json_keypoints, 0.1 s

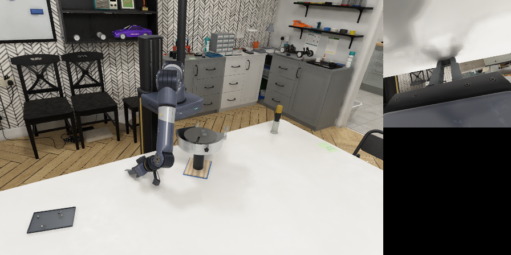R 290 -417 15, -76 -26 -59, 33 -95 0, 18. Base. Camera 1184 -895 776, -64 61 -46, 67 74 5
{"arm": {"points": [381.3, -386.0, 86.1, 283.5, -399.4, 15.2, 295.9, -435.4, 15.1]}, "base": [0.0, 0.0, 0.000]}

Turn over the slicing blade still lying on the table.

{"arm": {"points": [381.4, -385.6, 86.3, 284.1, -400.5, 15.5, 295.5, -433.6, 15.5]}}
